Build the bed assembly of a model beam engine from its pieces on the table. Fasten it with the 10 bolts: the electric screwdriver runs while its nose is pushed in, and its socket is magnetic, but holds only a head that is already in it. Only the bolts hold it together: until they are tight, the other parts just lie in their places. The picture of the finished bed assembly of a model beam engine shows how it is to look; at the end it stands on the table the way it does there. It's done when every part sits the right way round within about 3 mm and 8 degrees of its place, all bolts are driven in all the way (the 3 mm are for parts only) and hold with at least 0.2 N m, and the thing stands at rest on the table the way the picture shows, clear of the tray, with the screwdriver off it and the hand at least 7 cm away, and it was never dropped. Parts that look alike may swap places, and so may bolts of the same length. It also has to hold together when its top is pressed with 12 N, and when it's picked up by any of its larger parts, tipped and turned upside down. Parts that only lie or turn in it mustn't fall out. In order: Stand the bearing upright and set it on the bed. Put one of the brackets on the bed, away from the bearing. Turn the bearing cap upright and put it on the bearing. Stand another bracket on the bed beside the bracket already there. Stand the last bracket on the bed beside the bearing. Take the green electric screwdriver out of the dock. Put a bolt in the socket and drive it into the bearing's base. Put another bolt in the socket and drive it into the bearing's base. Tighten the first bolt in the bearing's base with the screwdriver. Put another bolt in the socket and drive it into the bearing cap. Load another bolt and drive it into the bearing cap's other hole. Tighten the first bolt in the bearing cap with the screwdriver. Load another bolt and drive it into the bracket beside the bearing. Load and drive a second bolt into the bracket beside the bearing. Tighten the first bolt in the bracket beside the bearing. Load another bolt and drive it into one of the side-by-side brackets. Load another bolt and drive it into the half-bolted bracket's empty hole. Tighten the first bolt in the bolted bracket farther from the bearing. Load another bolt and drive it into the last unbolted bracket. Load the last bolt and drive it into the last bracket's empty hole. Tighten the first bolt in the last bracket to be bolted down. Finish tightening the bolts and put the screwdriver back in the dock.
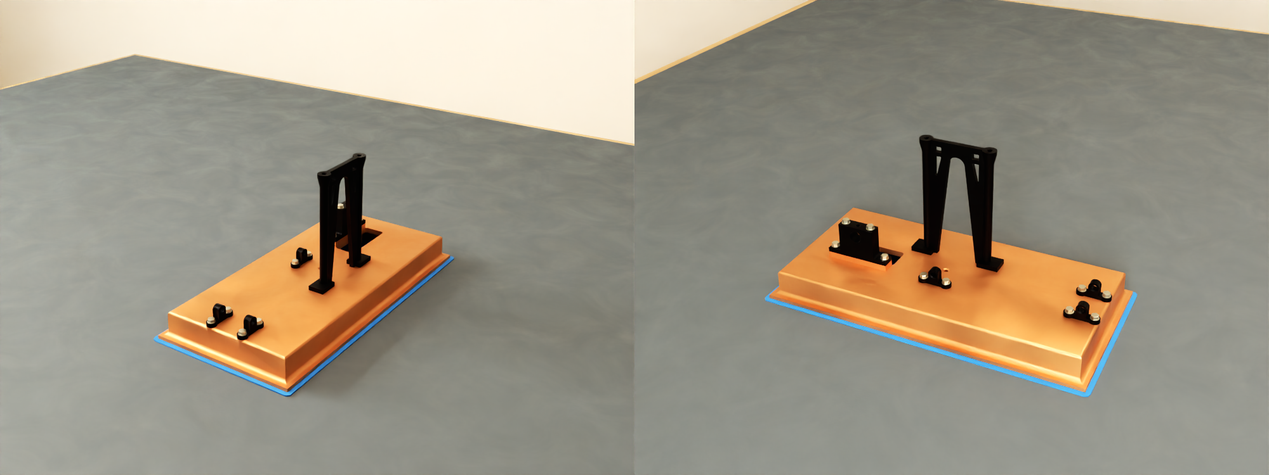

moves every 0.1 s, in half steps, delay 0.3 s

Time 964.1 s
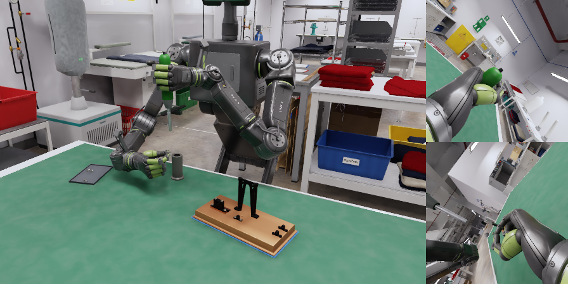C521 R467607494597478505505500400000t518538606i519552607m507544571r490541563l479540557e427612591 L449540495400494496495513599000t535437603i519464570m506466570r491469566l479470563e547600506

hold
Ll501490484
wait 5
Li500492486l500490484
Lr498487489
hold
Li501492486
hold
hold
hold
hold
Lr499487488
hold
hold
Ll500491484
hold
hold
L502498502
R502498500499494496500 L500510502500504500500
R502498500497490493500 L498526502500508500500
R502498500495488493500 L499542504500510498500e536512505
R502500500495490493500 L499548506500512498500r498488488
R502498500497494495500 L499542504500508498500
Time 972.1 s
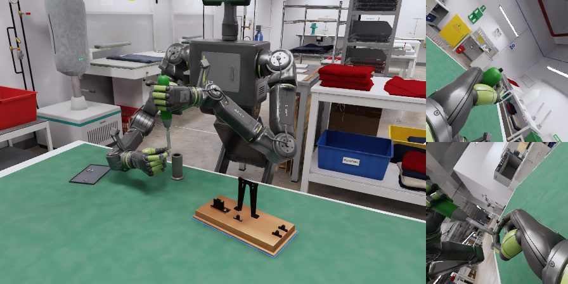C521 R467604494596477514514497401000t518538606i520551607m507545564r490543557l478542551e426610586 L448555496400494505504512599000t535437603i520464570m505466570r491469565l479470563e557606511

hold
hold
Ll500491484
hold
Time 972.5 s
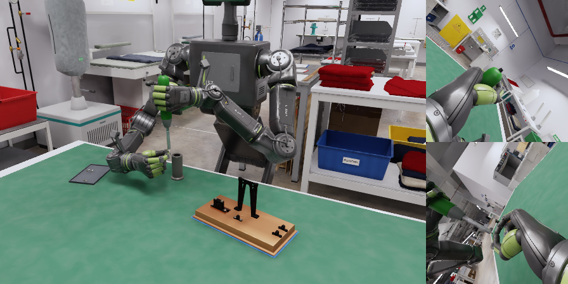C521 R467606495596477514514497401000t518539607i520551608m507545564r490543557l478542551e427610586 L448555496400494505504512599000t535437603i520464570m505466570r491469565l479470563e557606511

hold
Li502492486
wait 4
Li501492486r498487489
Ll500490485
hold
hold
hold
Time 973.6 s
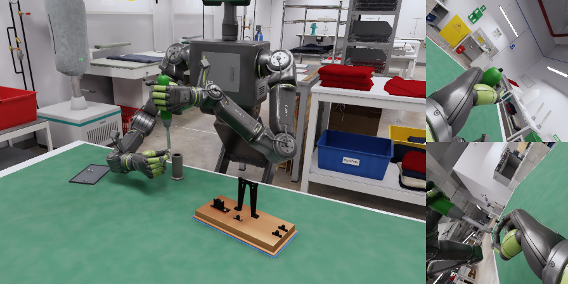C521 R467606495596477514514497401000t518539607i520551608m507545564r490543557l478542551e427610586 L448555496400494505504512599000t536437603i520464570m505466570r491469566l478470563e557606511

hold
hold
hold
Lr499488488
hold
hold
hold
hold
hold
Rt501504498
Li501492486
hold
Ll500490484
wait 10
Li500492486m500489488
hold
hold
hold
hold
hold
hold
Li501492487
Ll501490484
hold
Rt502504498
Li501492486
hold
hold
Lr498488488l500490484
hold
hold
hold
hold
hold
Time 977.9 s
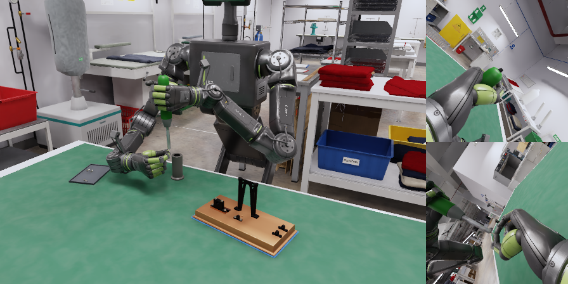C521 R467606495596477514514497401000t518539607i520551608m507545564r490543557l478542551e427610586 L448554496400494505504512599000t535437603i520464570m506466570r491469565l478471563e557606511

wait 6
Lr499488488l500491484
hold
hold
hold
hold
hold
Li502492486
hold
hold
Li501492486
hold
hold
R500498502t501503498i500497498
Rt501502499i500499499
Rt500499500i500501500
Rt500497500i500503500
Rt500495500i500505500
Rt500495500i499509500m500499504r500499504l500500502
